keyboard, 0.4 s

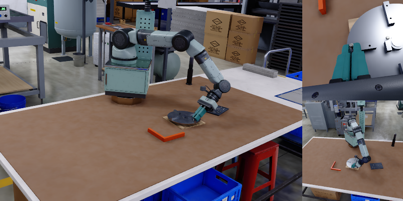R 286 690 1657, -61 67 -43, -57 1 82, 6. Camera 739, 2 35 94, 100 -7 0

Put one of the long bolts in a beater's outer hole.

> f4 x6
